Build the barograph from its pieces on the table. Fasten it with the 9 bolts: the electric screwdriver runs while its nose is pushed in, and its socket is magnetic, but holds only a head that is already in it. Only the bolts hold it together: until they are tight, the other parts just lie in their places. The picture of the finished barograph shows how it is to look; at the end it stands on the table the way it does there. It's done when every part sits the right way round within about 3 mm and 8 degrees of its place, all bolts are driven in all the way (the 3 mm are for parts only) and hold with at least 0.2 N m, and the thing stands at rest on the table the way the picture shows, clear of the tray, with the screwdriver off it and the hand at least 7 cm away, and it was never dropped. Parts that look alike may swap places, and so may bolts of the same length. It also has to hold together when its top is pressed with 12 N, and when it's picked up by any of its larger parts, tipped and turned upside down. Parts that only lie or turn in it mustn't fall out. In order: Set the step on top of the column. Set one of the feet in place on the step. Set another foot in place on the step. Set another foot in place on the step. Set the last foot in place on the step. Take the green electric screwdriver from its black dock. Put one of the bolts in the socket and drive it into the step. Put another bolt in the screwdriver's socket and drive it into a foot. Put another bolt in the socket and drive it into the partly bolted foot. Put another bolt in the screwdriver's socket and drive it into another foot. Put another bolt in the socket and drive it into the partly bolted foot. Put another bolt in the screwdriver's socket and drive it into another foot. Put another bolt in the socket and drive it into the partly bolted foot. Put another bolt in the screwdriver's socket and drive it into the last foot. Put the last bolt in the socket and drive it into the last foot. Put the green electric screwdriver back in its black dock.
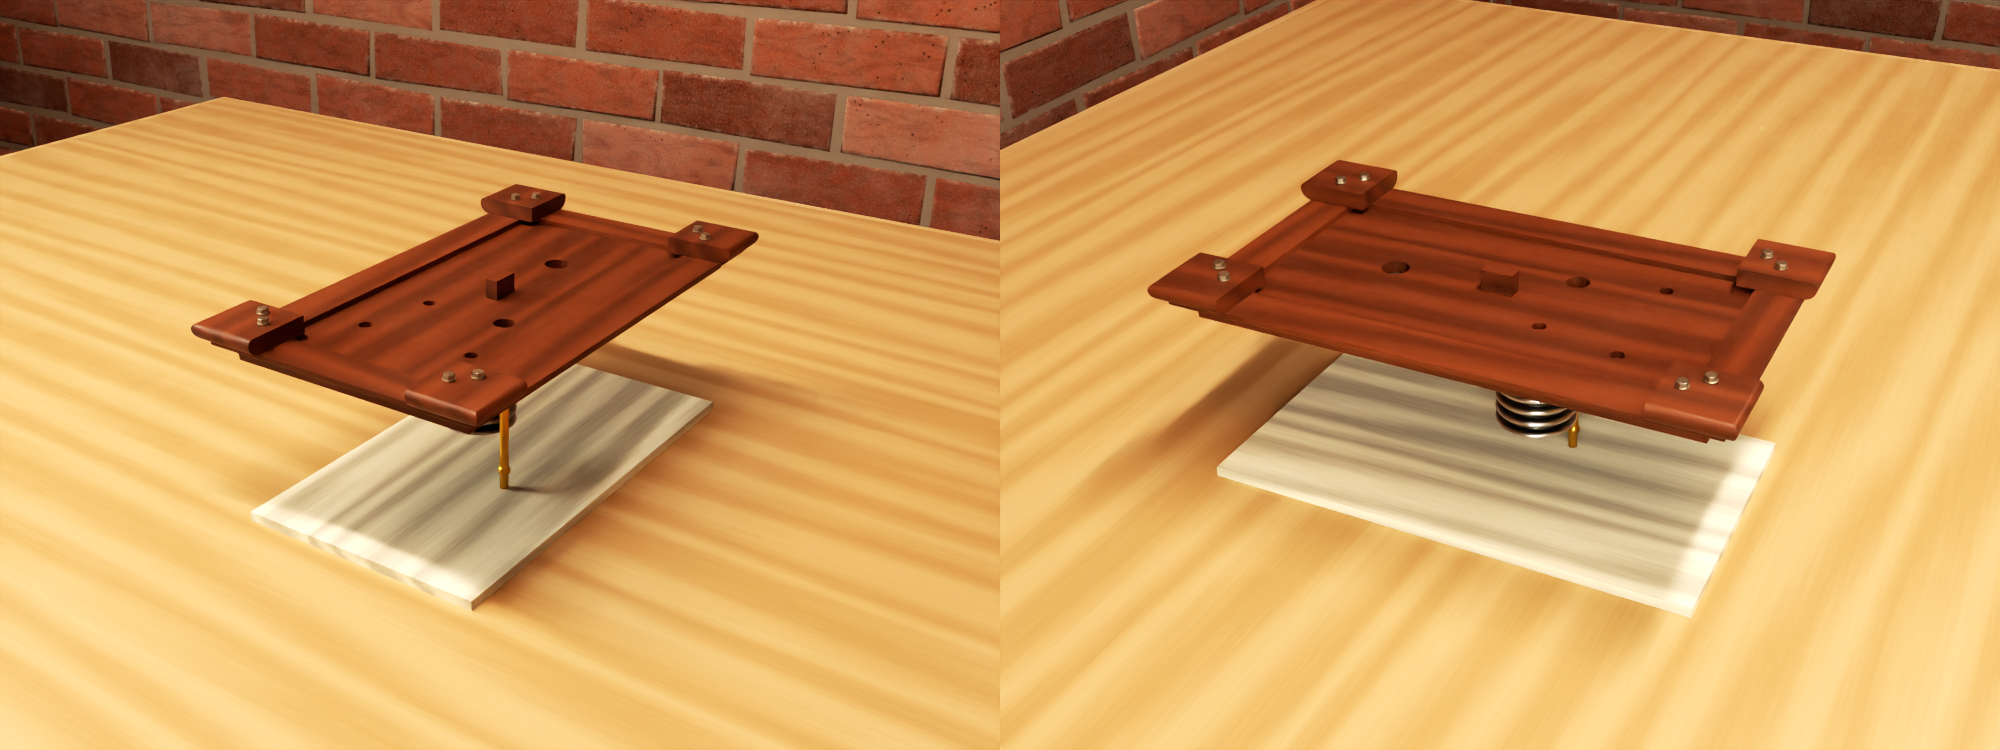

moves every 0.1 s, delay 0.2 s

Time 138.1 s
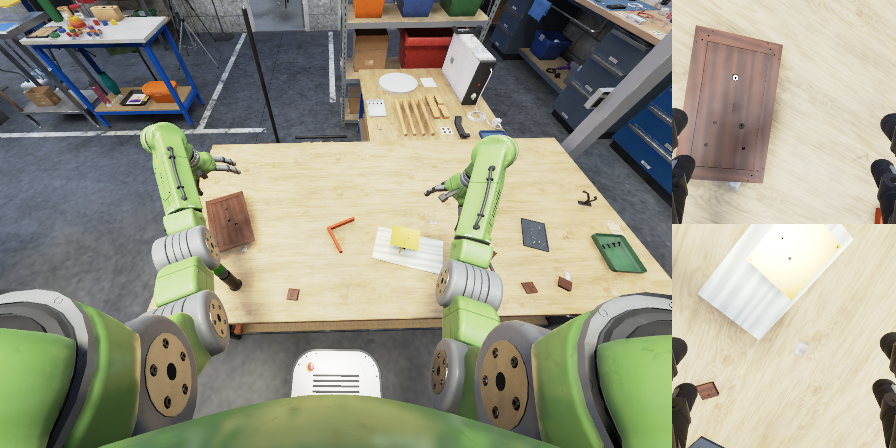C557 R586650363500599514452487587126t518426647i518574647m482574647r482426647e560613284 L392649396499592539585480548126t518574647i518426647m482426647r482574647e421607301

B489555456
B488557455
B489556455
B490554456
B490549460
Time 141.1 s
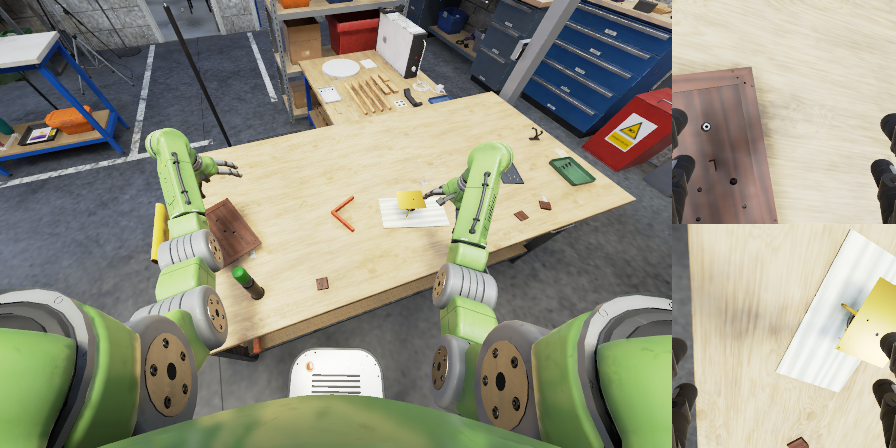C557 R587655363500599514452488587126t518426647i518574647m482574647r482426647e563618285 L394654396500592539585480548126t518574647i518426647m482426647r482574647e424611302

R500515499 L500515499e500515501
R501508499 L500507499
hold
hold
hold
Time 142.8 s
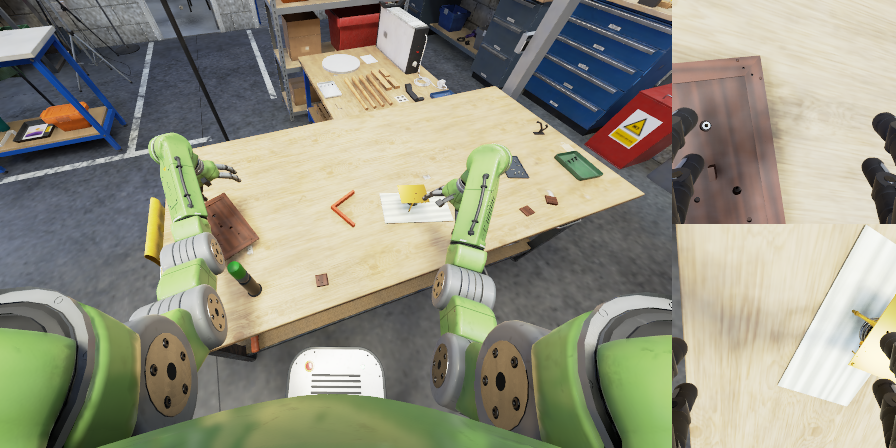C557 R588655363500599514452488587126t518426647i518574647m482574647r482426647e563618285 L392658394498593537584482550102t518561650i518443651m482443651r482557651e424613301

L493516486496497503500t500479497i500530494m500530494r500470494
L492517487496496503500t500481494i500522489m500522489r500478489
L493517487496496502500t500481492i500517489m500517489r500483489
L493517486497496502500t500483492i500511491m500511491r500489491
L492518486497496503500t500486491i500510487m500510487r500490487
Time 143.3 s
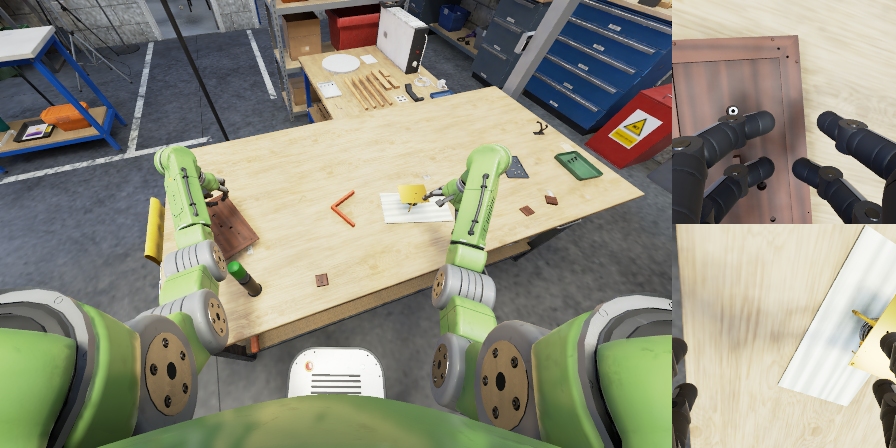C557 R588655363500599514452488587126t518426647i518574647m482574647r482426647e563618285 L387669387491595529581490558011t518520644i518493640m482493640r482507640e424617298

L493517486496497503500t500495494i500501491m500502491r500498491
L493516487496497503500t500502494i500491496m500494494r500506494
L494514488497497503500t500508494i500483499m500487497r500513497
L495513490498497502500t500512498
L497512493498498502500t500506501i500497500m500498500r500502500
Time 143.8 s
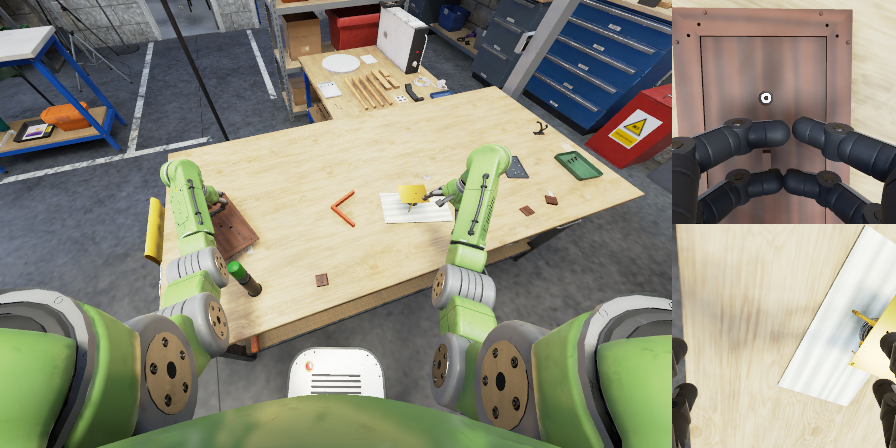C557 R588655364500599514452488587126t518426647i518574647m482574647r482426647e563618285 L383678380484596522578498563014t518517633i518487630m482486631r482514631e425620295

L498511495t500495498i500501500m500501500r500499500
R500499499 L500509498t500497497i500497501m500498500r500502500
L500509498t500499497i500496500
L500505499
hold
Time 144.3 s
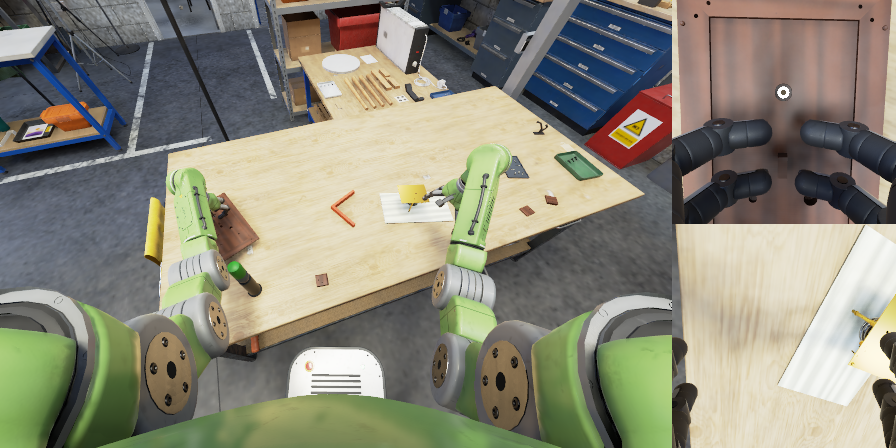C557 R588655364500599514452487587126t518426647i518574647m482574647r482426647e563618285 L382684378483597520577500564020t518518631i518483631m482483631r482517631e425621295

hold
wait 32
L501501498500499500500
L501505498
L501508497
L501510497
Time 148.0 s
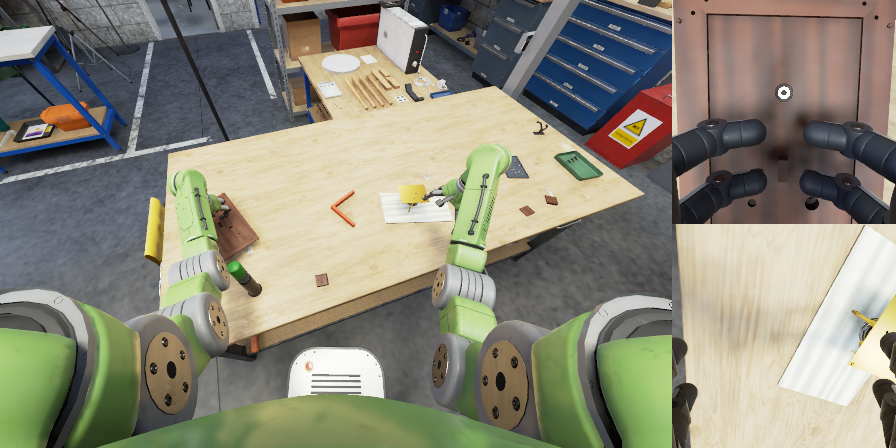C557 R588655364500599514452488587126t518426647i518574647m482574647r482426647e563618285 L382685378483596520576500565021t518519631i518481631m482481631r482519631e425621295

L501511497
L500509499
L500506499
L500504499
hold
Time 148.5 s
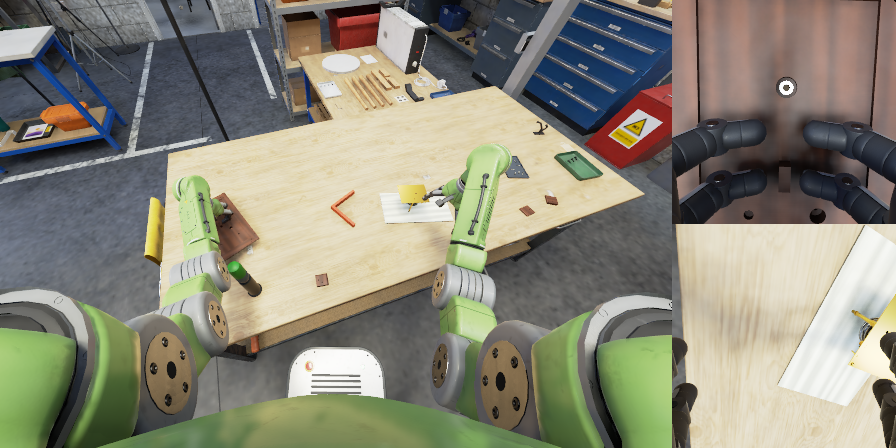C557 R588655364500599514452487587126t518426647i518574647m482574647r482426647e563618285 L382690378483597520576500565021t518519631i518481631m482481631r482519631e425622295

Lm500499500
Lt500495500i500503500m500503500r500497500
Lt500494500i500505500m500505500r500495500
Li500505500
Lt500497500i500505500m500504501r500495501
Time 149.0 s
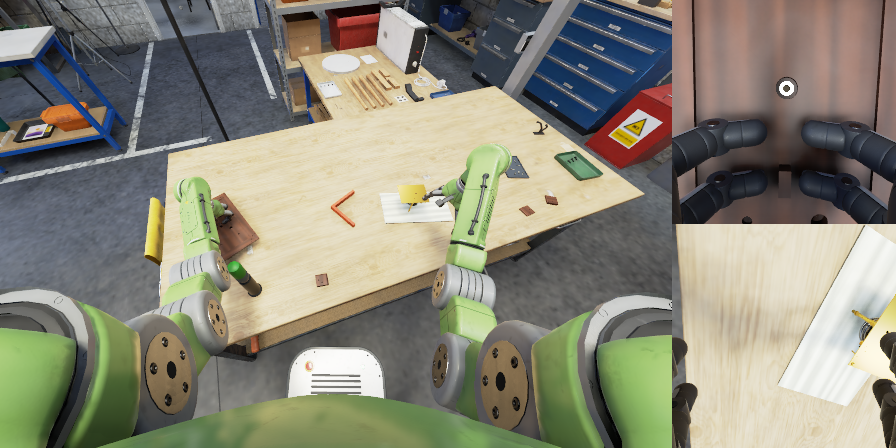C557 R588655364500599514452487587126t518426647i518574647m482574647r482426647e563618286 L382691378483597520576500565015t518515631i518484631m482484630r482516630e425622295

Lt500497500i500505500m500504501r500496501
Lt500497500i500505500m500504500r500495500
Lt500497500i500505500m500505500r500498500
Lt500496500i500505500m500505500r500501500
Lt500496500i500505500m500499500r500501500
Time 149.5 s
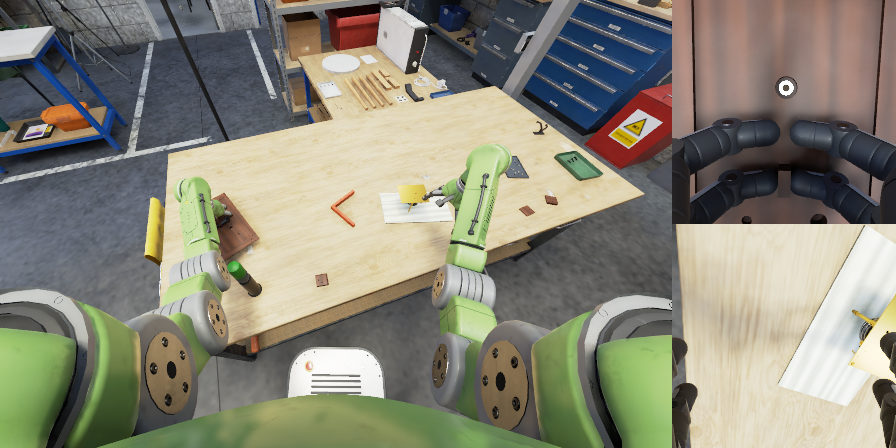C557 R588655364500599514452487587126t518426647i518574647m482574647r482426647e563618286 L382691378483597520576500565002t518509631i518492631m482490631r482511631e425622295

Lt500496500m500499500
Lt500499498i500503498m500504498r500496498
Lt500494494i500512491m500513493r500487493
Lt500488490i500520484m500522486r500479486
Lt500484488i500523480m500525481r500475481
hold
Li500523482
Lt500486489
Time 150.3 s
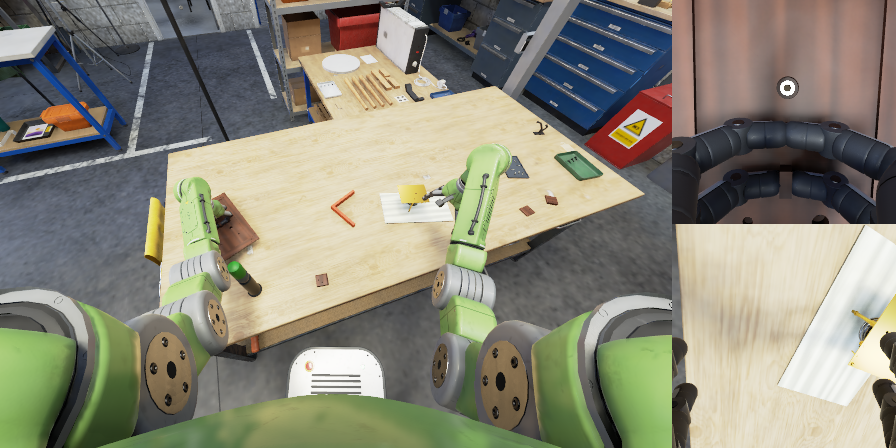C557 R588655364500599514452488587126t518426647i518574647m482574647r482426647e563618286 L382691378483597520576501565000t518506629i518496629m482492630r482511630e425622295

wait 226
L501496499
L501490499
L500477500m500525480
L500461500
L501457499r500474480
L501468498
L500482499
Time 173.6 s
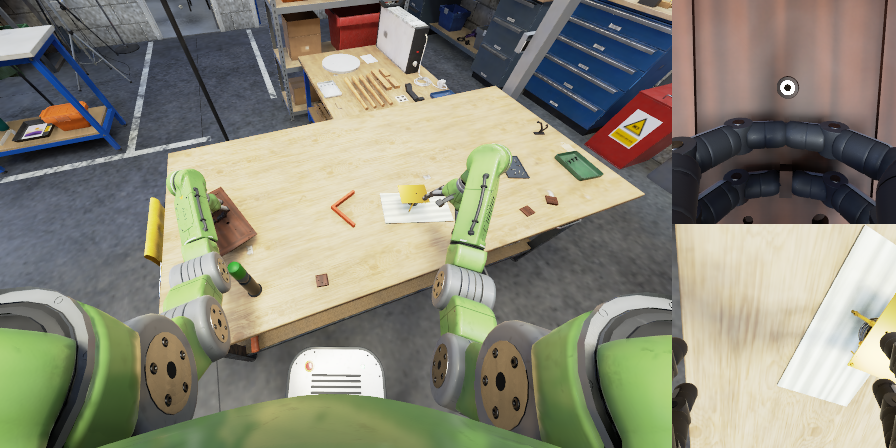C557 R588655363500599514452488587126t518426647i518574647m482574647r482426647e563618285 L383678377482596520576500565000t518506629i518496629m482492630r482511630e426621294

L500491500
hold
hold
hold
B500499500
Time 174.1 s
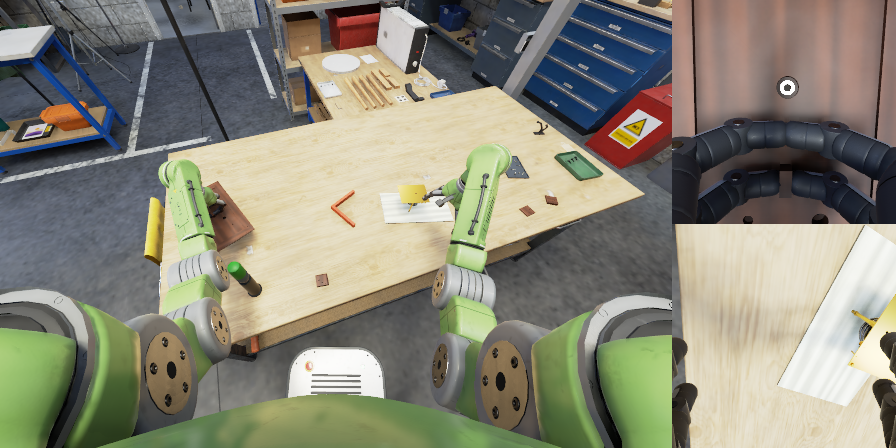C557 R588655363500599514452488587126t518426647i518574647m482574647r482426647e563618285 L383674377483596520576500565000t518506629i518496629m482492630r482511630e426620294

B502494500
B506485500
B509475500
B512465500
B516457500
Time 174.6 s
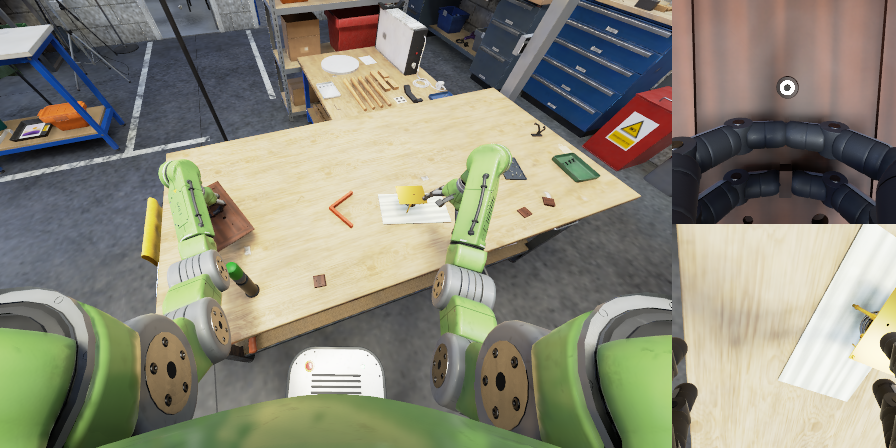C557 R589655364501599514451488587126t518426647i518574647m482574647r482426647e563618285 L384675378483596520576500565000t518506629i518496629m482492630r482511630e426620294

B518451500
B520446500
B521441500
B522438500
L501497498 B523437500
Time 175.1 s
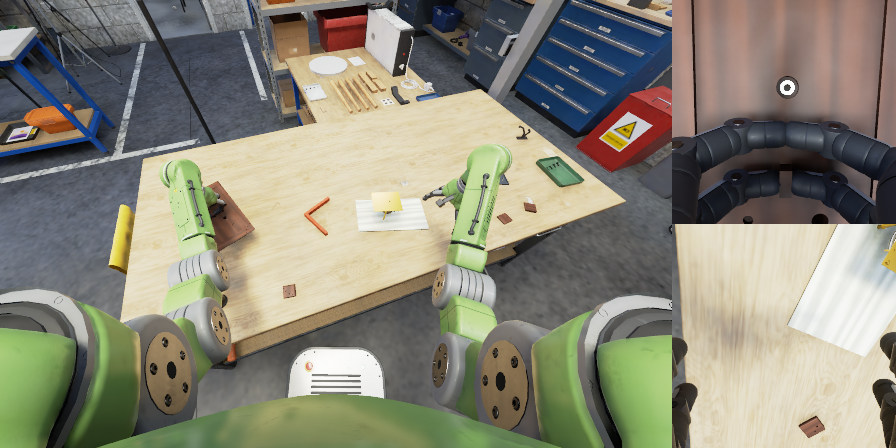C557 R588655363500599514452488587126t518426647i518574647m482574647r482426647e560618284 L383674378483596520576500565000t518506629i518496629m482492630r482511630e423620293

B523438500
B522439500
B521442500
B519447500
B517454500
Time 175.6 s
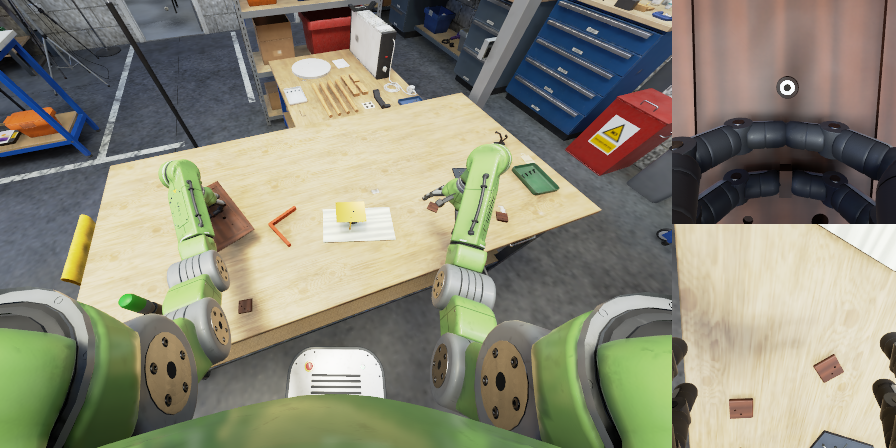C557 R587655363500599514452487587126t518426647i518574647m482574647r482426647e559618284 L382674377482596520576501565000t518506629i518496629m482492630r482511630e422620293

B514461500
B511469500
B508478500
B505487500
hold
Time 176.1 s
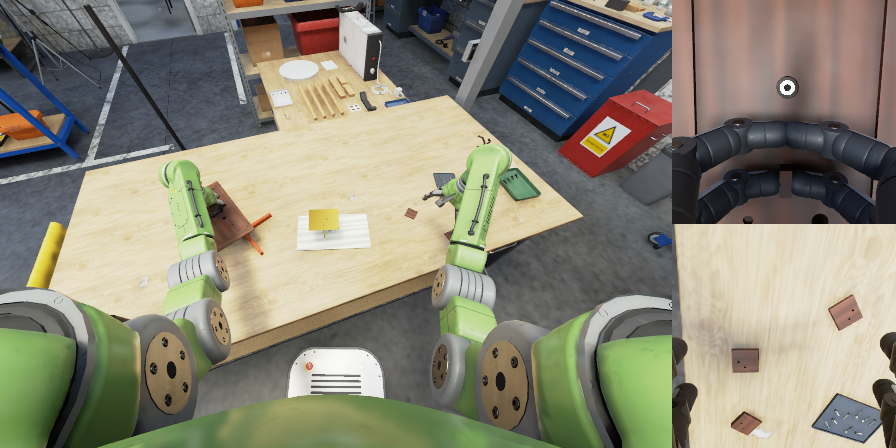C557 R587656363500599514452487587126t518426647i518574647m482574647r482426647e561618284 L382674377482596520576501565000t518506629i518496629m482492630r482511630e424620293

hold
hold
hold
hold
hold
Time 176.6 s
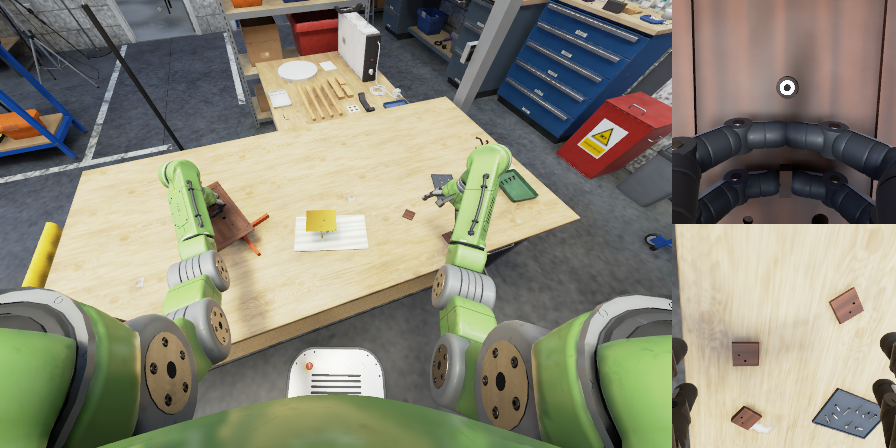C557 R588655363500599514452488587126t518426647i518574647m482574647r482426647e564618285 L383674378483596520576500565000t518506629i518496629m482492630r482511630e426620294

hold
hold
hold
hold
L501499499
